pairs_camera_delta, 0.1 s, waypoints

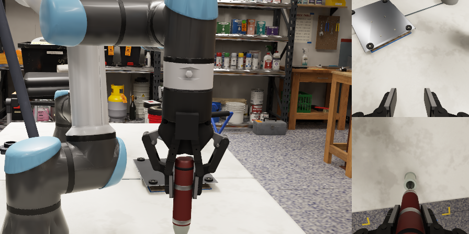R 12 102 697, -4 98 20, 100 4 0, 32. L -25 -48 1802, -24 88 -42, -94 -10 33, 40. Camera 485, 4 -98 -19

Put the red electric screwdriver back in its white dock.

R: position x=-2 y=+47 z=+9 rotation rx=+0.2 ry=+0.5 rz=-0.1 grip=-10 | L: position x=+1 y=+0 z=+0 rotation rx=-0.3 ry=+0.3 rz=+0.1
